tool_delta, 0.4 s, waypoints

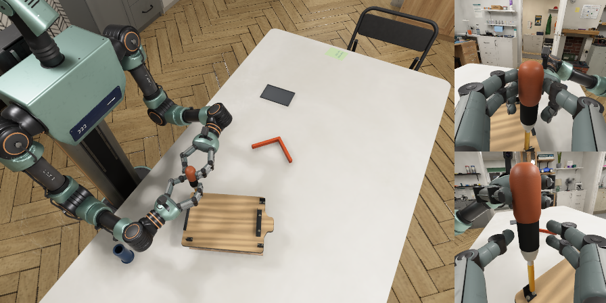R -160 872 464, 66 -3 75, 75 1 -66, 43, tips 0 -31 145, 12 29 146, -12 29 146. L -154 820 476, -37 5 -93, -93 -1 37, 27, tips 0 23 145, 12 -22 146, -12 -21 146. Base. Camera 1088, -4 83 56, 100 5 0

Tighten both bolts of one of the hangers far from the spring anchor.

R500501498500499499490t500506500i500496500m500496500 L500499502502500500485t500468484i500526489m500528487 B500500500
